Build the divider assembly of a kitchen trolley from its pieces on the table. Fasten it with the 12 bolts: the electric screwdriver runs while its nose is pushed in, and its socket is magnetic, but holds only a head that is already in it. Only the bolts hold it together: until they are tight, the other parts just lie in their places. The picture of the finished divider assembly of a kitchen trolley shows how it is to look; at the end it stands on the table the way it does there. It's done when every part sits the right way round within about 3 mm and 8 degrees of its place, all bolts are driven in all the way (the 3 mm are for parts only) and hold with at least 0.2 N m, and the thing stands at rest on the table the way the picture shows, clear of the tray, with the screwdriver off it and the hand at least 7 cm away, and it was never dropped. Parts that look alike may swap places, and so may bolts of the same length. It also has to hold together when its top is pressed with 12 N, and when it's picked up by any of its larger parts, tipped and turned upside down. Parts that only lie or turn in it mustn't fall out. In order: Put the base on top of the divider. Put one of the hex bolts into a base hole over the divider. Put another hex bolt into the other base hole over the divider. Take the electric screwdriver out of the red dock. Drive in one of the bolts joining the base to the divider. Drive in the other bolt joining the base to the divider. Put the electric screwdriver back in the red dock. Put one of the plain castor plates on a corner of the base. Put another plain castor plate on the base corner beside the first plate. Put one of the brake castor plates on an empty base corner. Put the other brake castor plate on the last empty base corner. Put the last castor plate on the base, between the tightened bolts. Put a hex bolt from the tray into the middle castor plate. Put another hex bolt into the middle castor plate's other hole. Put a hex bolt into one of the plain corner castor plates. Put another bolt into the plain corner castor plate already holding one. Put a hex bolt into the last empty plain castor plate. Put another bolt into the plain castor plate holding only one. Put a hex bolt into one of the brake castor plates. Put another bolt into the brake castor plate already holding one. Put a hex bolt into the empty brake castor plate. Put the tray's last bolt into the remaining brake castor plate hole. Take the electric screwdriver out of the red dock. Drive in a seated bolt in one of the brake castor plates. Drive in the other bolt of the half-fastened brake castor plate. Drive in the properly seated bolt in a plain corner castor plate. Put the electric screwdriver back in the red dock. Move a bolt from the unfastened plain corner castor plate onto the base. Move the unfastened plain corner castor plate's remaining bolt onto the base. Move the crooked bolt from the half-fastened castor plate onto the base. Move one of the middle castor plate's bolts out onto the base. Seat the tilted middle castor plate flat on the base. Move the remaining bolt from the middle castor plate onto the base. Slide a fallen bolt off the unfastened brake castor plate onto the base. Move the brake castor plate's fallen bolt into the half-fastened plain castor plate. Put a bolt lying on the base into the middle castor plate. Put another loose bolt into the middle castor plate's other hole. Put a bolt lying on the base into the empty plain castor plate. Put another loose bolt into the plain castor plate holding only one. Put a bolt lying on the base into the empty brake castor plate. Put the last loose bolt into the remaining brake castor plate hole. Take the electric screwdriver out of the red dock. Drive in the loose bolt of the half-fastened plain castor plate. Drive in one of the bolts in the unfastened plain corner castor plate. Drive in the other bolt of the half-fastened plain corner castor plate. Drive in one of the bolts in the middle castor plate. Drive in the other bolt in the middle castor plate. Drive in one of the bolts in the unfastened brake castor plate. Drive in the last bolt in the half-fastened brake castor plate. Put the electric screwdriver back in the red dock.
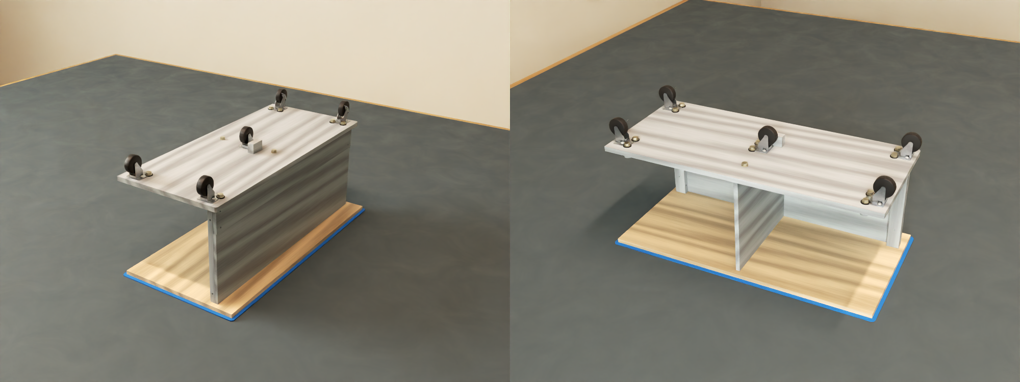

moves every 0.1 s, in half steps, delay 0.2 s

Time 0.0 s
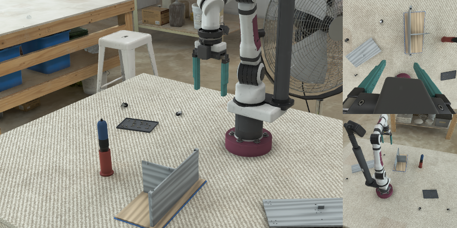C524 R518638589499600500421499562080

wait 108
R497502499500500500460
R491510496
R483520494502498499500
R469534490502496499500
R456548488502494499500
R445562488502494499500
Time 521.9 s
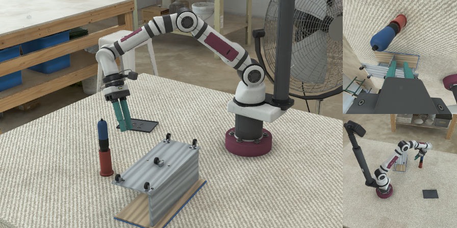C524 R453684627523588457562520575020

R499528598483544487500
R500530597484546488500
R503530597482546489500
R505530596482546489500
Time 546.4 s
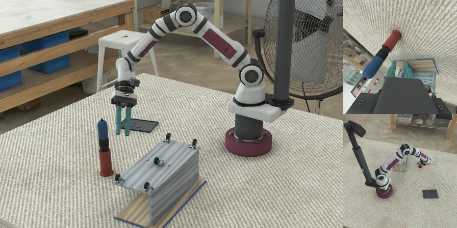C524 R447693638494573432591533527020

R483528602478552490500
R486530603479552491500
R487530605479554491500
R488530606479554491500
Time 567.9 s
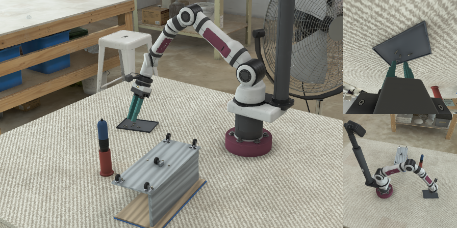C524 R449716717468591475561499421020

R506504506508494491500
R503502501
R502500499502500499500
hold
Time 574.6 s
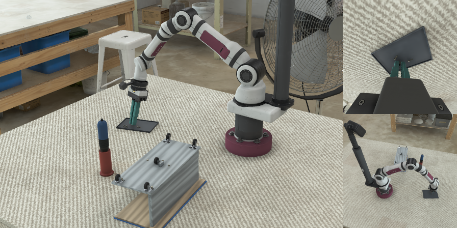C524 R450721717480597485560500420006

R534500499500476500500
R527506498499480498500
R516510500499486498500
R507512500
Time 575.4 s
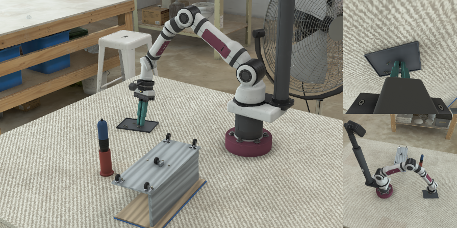C524 R458722717483597481575499433006

hold
R500502500
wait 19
R500502500500500500507
hold
hold
R500500500
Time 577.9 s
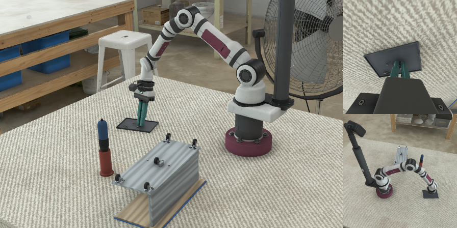C524 R458723717483597481575499433011

R500496500
R500490500
R500486500498500501507
R500484500492500502500
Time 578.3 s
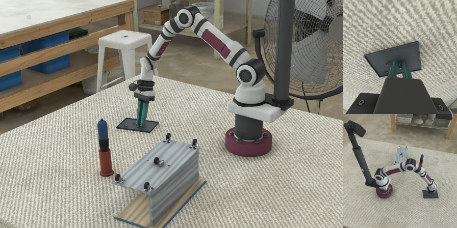C524 R458722717483597481575500433013

R503484501485498506500
R506490499475498512500
R508494498466498517500
R505496497459498526500
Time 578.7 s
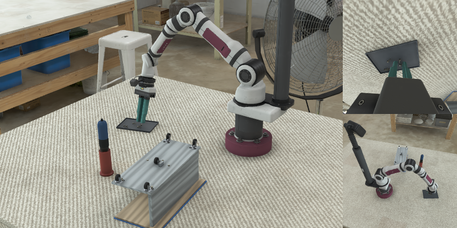C524 R458719717480594473575497434013

R503496501455498535500
R501496502455502542500
R502494503457504546500
R501494506463506544500
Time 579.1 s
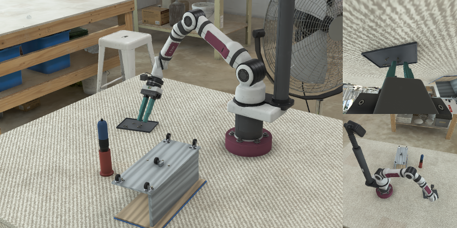C524 R459718717464576447577492437020

R502494508470508540500
R503494505479506531500
R502496503486504520500
R501500502492502509500
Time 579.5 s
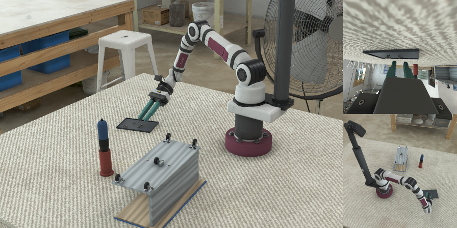C524 R460717718443547433576499435020

R500500500498502504500
hold
hold
hold
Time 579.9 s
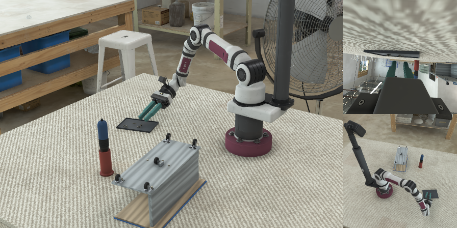C524 R460716718439539432575501433020

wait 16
R500502500
R497508499500498500500
R495512496499498498494
R493516495
R493518495500498500500
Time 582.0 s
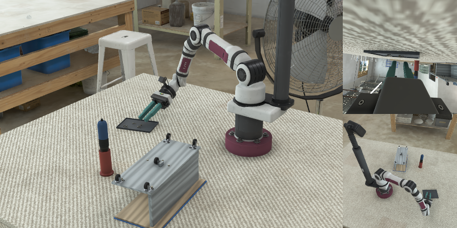C524 R460717718439540431575501434020

R494518497
R496512498
R499508498
hold
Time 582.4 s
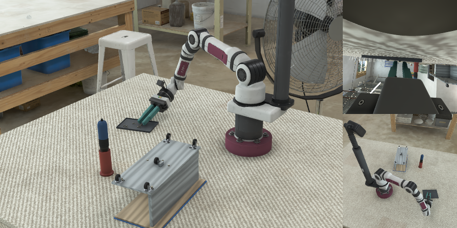C524 R458721717440539430576500435014

hold
R500502500500500500495
hold
R500502500500500500496
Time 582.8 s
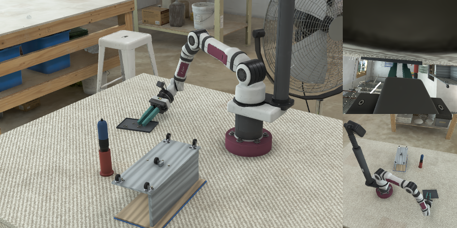C524 R458721717440539430576500435014

R500502500502500499497
hold
hold
hold
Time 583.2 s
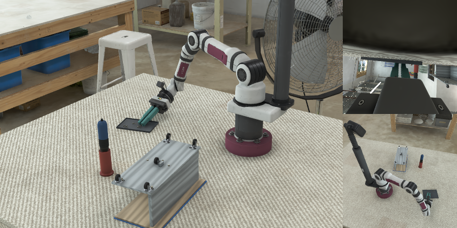C524 R458721717440539430576500435006

hold
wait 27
R500498500
R501494502
R499482498
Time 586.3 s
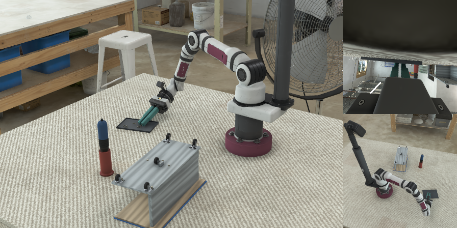C524 R458721717440539430576500435006

R499472494503496501500
R494466478507486505500
R489462458512476509500
R485460435519464512500
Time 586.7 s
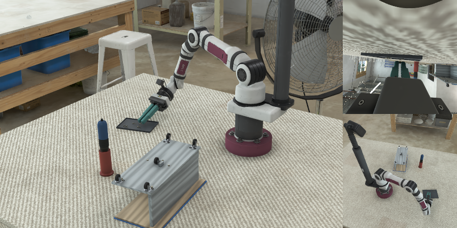C524 R458718717441540430576501435006

R485460418525454516500
R488460408528446521500
R492462403527442523500
R494464402524440525500
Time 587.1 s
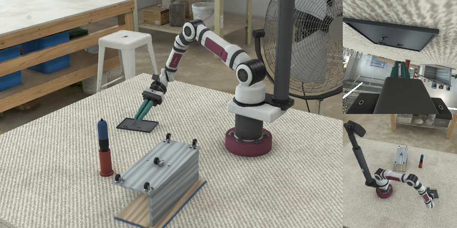C524 R455710704455546424589516457006

R497466403522438526500
R500466403522438526500
R500466408520440527500
R501468409517440529500
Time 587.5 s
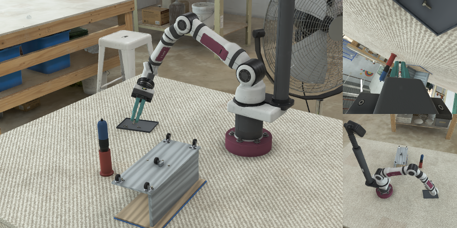C524 R454702684479555419593537501006

R502468411515438530500
R504470410515438530500
R504472410514440531500
R505474412511440531500
